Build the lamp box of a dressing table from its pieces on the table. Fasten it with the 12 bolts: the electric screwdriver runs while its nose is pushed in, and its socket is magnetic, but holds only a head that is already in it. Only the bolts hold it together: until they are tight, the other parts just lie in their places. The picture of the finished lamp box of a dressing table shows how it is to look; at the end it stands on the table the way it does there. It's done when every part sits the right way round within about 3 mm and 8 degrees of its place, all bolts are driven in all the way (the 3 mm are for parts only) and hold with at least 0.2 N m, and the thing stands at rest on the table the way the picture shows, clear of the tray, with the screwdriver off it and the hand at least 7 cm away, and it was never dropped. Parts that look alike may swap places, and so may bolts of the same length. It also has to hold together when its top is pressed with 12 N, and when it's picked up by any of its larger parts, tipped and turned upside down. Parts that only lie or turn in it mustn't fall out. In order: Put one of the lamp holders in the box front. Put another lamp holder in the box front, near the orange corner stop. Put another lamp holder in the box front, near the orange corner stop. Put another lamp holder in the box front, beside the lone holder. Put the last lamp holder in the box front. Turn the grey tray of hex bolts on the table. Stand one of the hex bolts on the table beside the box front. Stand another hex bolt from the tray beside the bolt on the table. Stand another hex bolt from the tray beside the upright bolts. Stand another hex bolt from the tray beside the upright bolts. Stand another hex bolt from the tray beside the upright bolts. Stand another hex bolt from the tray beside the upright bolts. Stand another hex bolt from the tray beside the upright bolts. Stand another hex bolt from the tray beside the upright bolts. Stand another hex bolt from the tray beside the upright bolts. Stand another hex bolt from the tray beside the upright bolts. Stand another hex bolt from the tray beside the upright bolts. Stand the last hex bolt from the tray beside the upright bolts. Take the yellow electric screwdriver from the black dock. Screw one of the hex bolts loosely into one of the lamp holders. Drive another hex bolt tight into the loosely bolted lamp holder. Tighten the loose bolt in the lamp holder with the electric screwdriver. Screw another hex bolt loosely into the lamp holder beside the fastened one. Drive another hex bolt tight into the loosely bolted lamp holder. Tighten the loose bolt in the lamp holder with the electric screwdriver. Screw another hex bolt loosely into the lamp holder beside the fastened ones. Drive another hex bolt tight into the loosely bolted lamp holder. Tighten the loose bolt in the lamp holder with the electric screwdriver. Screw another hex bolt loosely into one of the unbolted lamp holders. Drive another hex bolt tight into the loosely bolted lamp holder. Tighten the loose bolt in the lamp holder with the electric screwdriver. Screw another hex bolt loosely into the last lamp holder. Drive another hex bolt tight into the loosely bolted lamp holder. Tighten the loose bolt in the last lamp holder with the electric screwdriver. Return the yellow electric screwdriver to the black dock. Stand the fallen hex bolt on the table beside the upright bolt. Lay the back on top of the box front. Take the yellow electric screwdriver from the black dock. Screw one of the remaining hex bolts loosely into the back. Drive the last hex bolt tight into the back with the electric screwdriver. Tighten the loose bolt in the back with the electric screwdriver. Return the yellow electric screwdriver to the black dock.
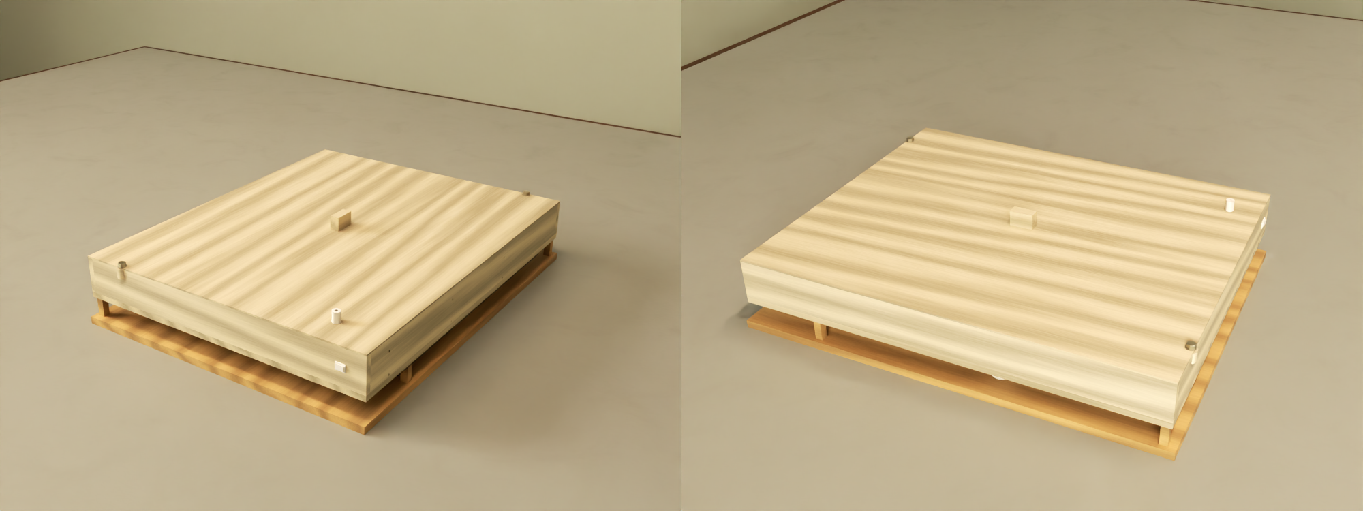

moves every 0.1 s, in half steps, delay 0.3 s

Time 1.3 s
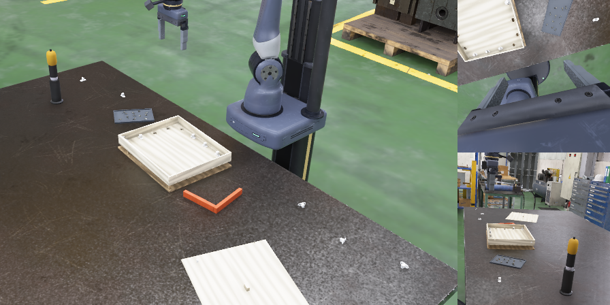C533 R461687713500600500431500573110e544619727

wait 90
R500500500500500500460
R500496500500500500460
R502492499500500500460
R509492490500498500461
R518496478500496500500
R532512462500494500500
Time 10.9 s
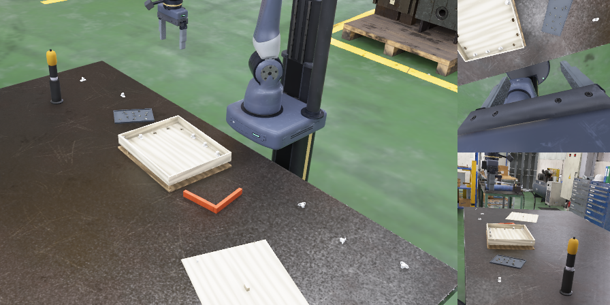C533 R461687712500600500431500573094e544619727

R546530447500492500500
R552544438500490500500
R555552435498490500500
R555556435498490500500
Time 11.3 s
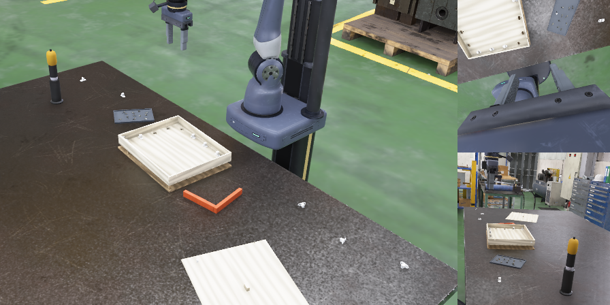C533 R467688706500600501429499570059e547619728

R555558435498490500500
R553558435498490500500
R551558434500490500500
R553560435500490498500
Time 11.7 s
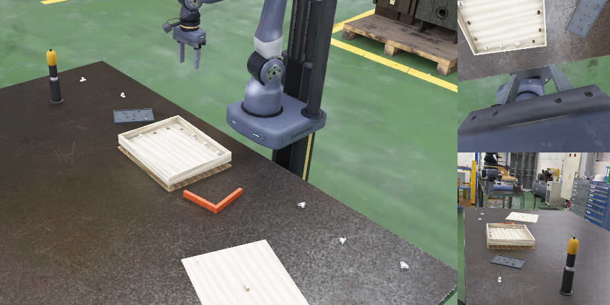C533 R478700692499600501424499565060e550619730

R554560437499490498500
R552558438498490500500
R554560437498490500500
R552560438498490500500
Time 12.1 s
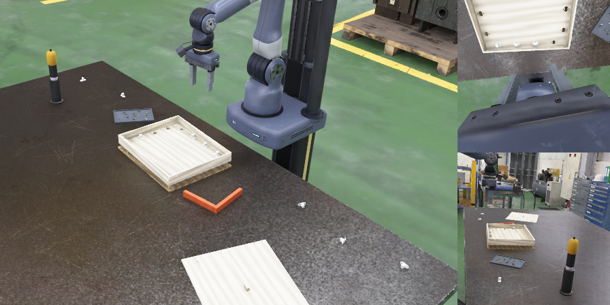C533 R490713677500600501419499559060e548619729

R550562438498490500500
R550564438498490500500
R550566438498492500500
R544564445499492498500
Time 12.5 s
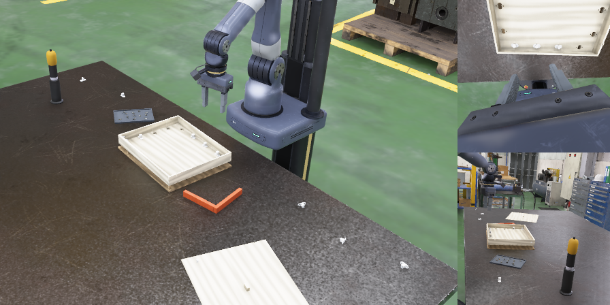C533 R501726664499600501415499552060e542620722

R536558455499494498500
R524548469498496500500
R515538481
R506524493498498500500
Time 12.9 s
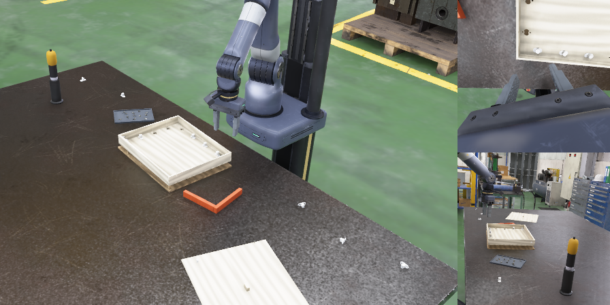C533 R512740651500600501412499547060e537622708

R500514498
hold
R500500500
hold
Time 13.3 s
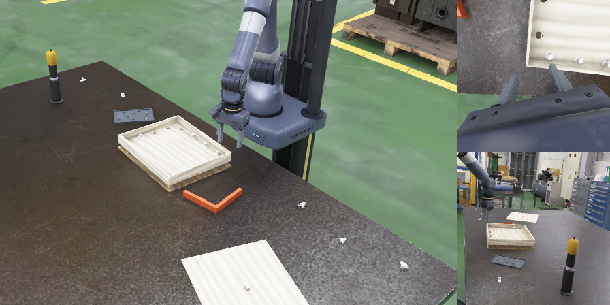C533 R515748647500600501411500545060e535625699

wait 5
B500503500
B500512500
B500523500
B499534500
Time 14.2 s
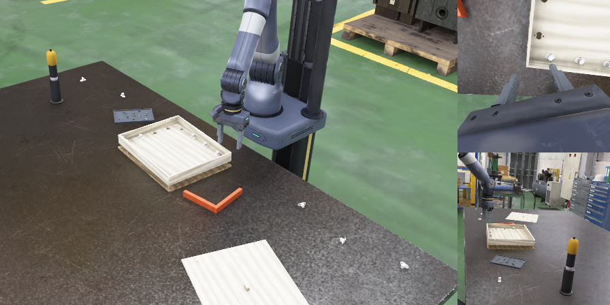C533 R515748647500600500411500545060e535625698

B499543500
B499552500
B499559500
B499563499
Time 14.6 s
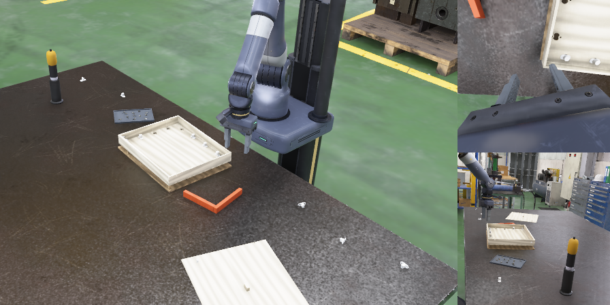C533 R522748639500600500411500545060e541625692

B499566499
B498565500
B498562500
B499558500
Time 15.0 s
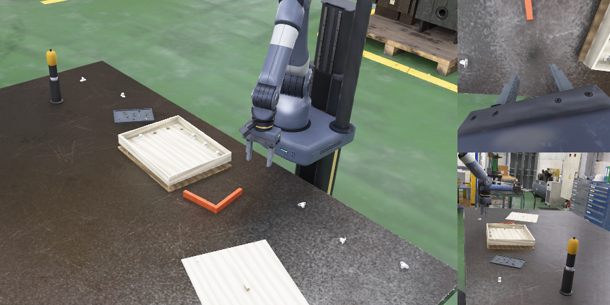C533 R541748620500600500411500545060e558625674

B499554500
B499544500
B499536500
B500524500
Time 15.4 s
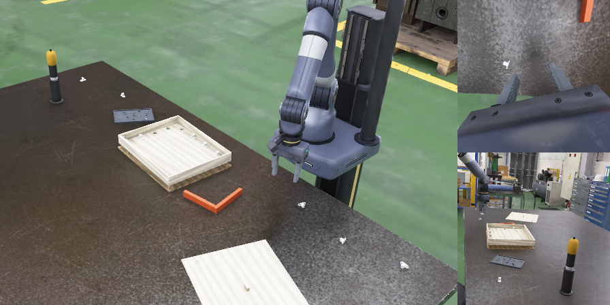C533 R560748601500600500411500545060e578625654

B500513500
hold
hold
hold
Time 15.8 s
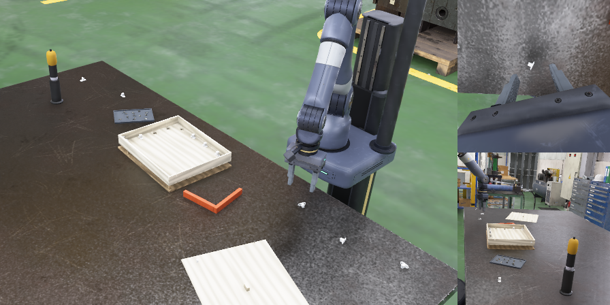C533 R569748591500600500411500545060e589625643

hold
hold
hold
hold
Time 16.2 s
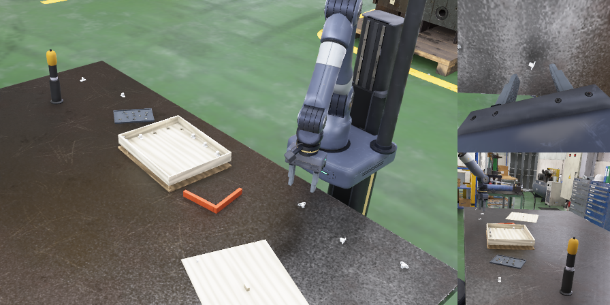C533 R569748591500600500411500545060e589625642

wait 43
R500498502502498500460
R501498502506492499460
R502502500515482499463
R504508501525472500500
R506514501533462500500
R505516503539458499500
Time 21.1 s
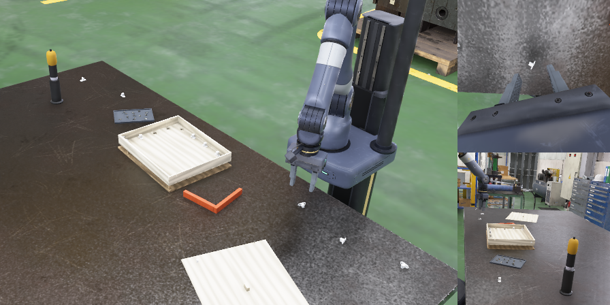C533 R569748591500600502410499543046e589625642

R503518503544458498500
R504518501546458499500
R506520501547458501500
R506520501547460501500
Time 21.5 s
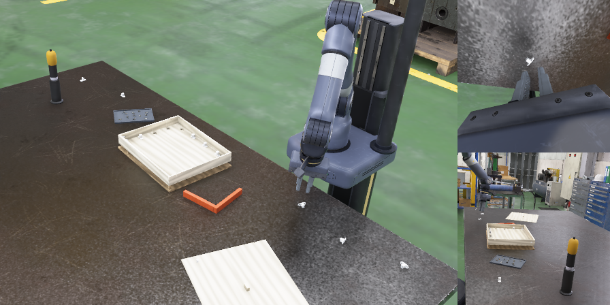C533 R570750591497597525402492516018e588630630

R505520503547464501500
R505518503545468501500
R503516503537476501500
R501512502522486501500
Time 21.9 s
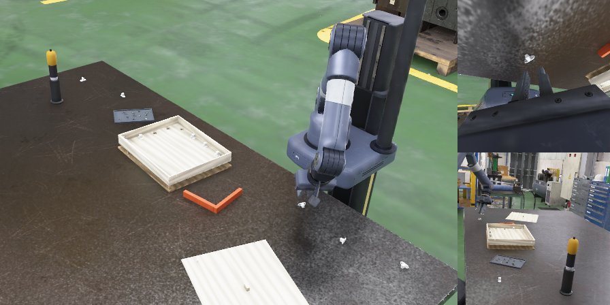C533 R571755591485583554402493483018e590641613

R499508504510494500500
hold
hold
hold
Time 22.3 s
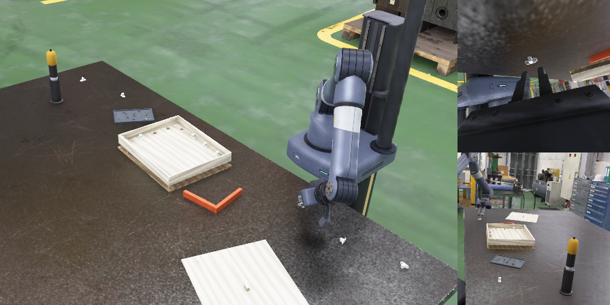C533 R572758591473565571407500464018e594653601

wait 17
R500498502500500500497
R500506502500500500507
R499518504
R498526508
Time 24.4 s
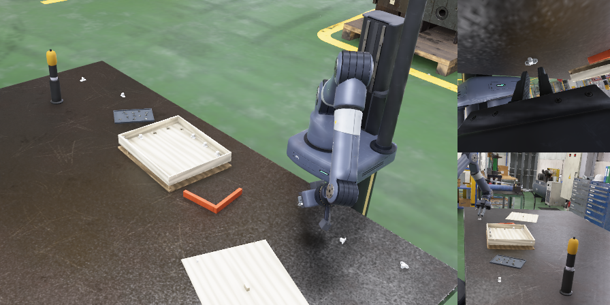C533 R572759591472564571407500464018e594654601

R498526508
R499518506
hold
hold
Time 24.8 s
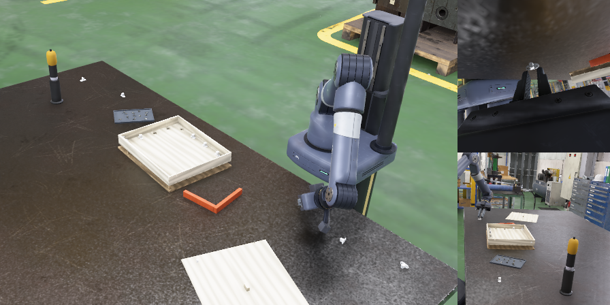C533 R572762592472564572407500464015e593656599

hold
hold
hold
hold
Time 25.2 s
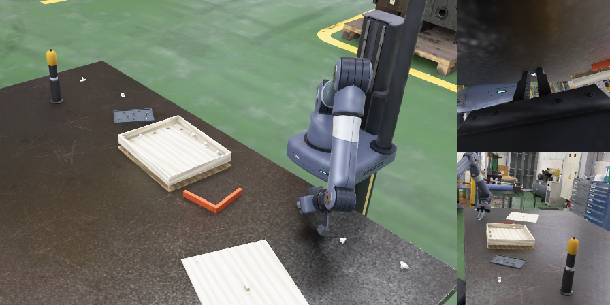C533 R572765592472564571407500464015e593657598

hold
hold
hold
hold
R500498502500500500497
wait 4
R501500502500500500497
hold
R500500502500500500497
hold
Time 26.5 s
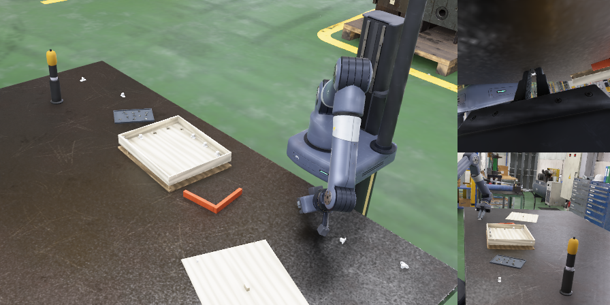C533 R572765592472564572407500464012e593657598

hold
hold
hold
hold
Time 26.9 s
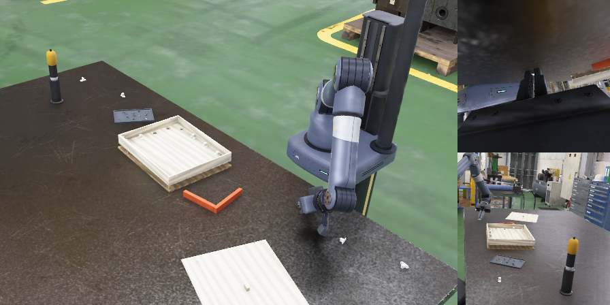C533 R572765592472564572407500464006e593657598

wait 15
R500496502
R500492502
R500482502498500501500
R497468505497502503500
R486456515494512507500
R467452533489530518500
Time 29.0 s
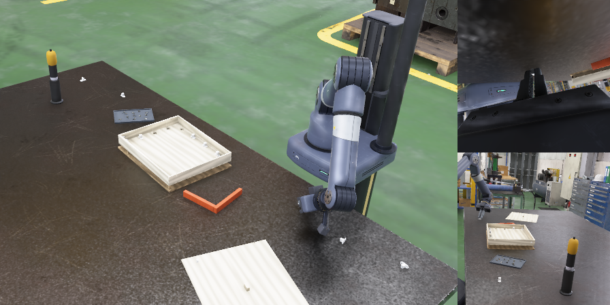C533 R572764592472564572407500464006e593657598

R454456546488546526500
R449468551489552528500
R449480551491552529500
R449484551493554529500
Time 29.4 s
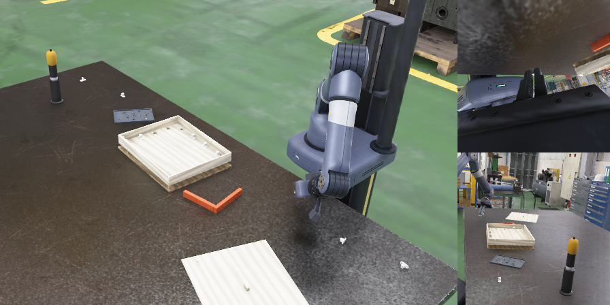C533 R567754597477566572403489479006e591650604

R448484553494556532500
R449486551495554530500
R451490548495552528500
R449492549497554530500
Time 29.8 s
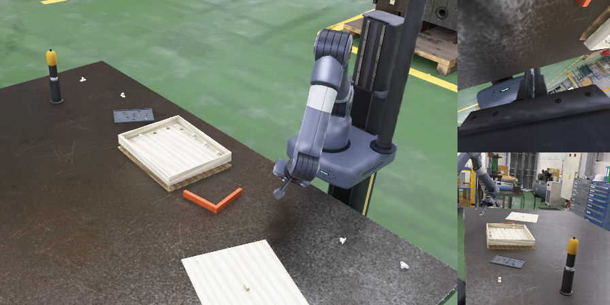C533 R556750608492567573408468520006e580644613

R449492549499556531500
R451492548499554529500
R451492548501552529500
R452492546501552529500
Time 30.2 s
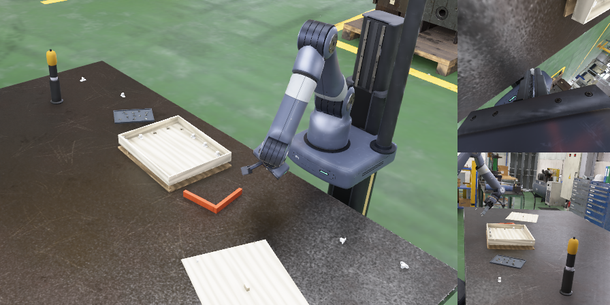C533 R545748619507569572433450555006e570641621

R454492546501554529500
R453494548503554530500
R451494548506554528500
R452494546506554528500
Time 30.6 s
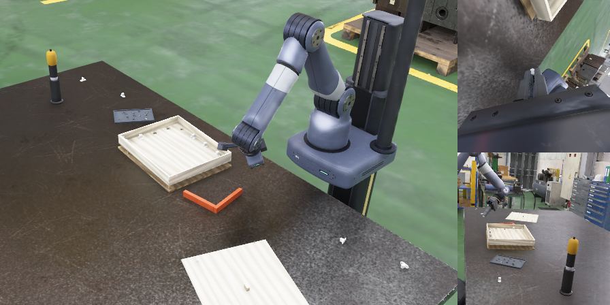C533 R534746629521572566473439575006e561640629

R453494548506552528500
R453494550505552530500
R451494548507554531500
R451494548508554529500
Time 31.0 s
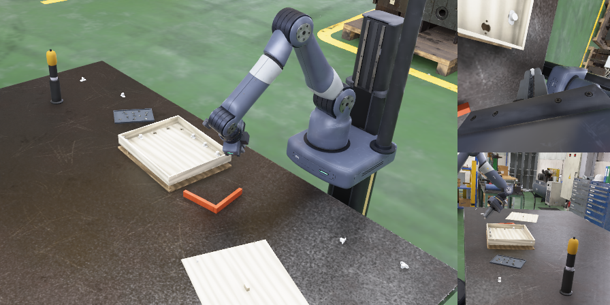C533 R523745640531576558519436574006e554640638

R451494550508554529500
R451494550510554527500
R449494551510554527500
R450494552510554527500
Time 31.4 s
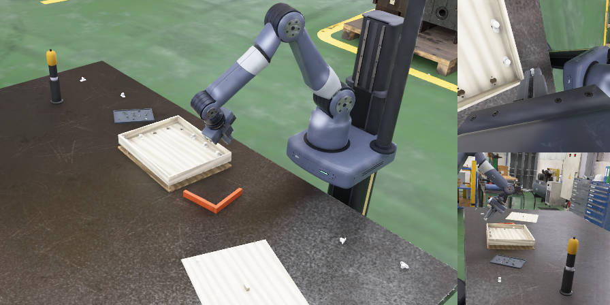C533 R513744650536580548560441554006e549640647

R451494550510554527500
R449496549512554528500
R447498551512554528500
R447500551512554526500
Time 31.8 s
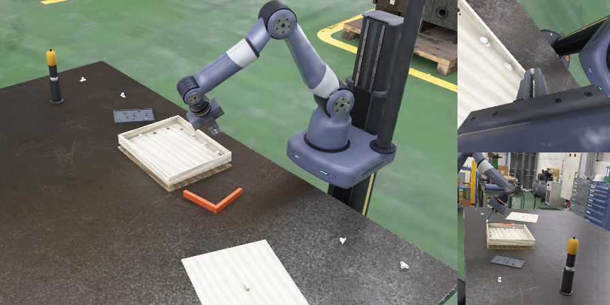C533 R502743662537584539587453519006e545641655

R446500555512556526500
R446502553512554526500
R446504553510554525500
R444508552511554523500
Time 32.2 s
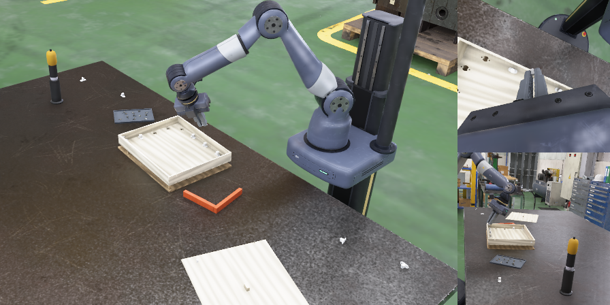C533 R490743673535588531593472476006e540643663

R446518553511554521500
R453532548510548517500
R466540537508534510500
R484542517505516505500
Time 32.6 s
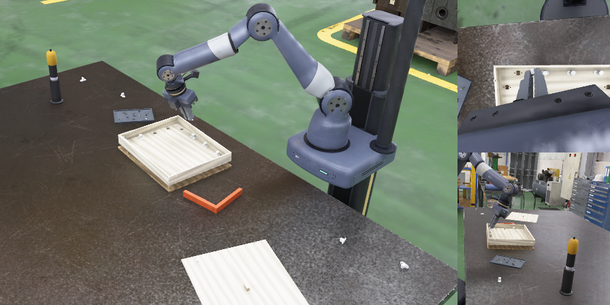C533 R478744685531592525578491438006e534648670

R497536503
R502520499
R502508499
hold
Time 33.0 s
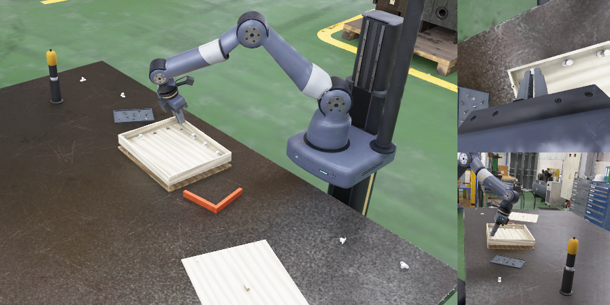C533 R471753691530593523563499422006e528656674

hold
R502498500
hold
hold
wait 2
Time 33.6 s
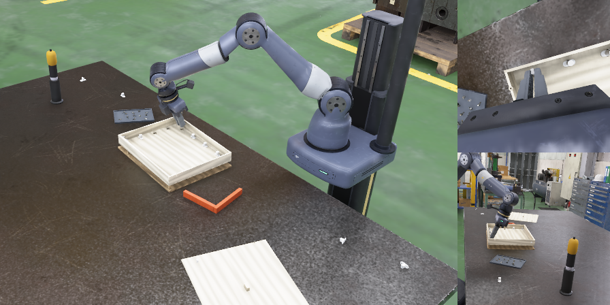C533 R472755691529593524564500423006e527657674

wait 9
R502502500
R502506500
R502510499
R500512498
R500510498
hold
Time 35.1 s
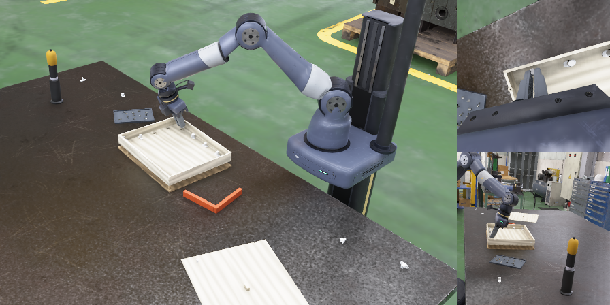C533 R472756691529593524564500423006e527658674

hold
hold
R502498500500500500508
hold
hold
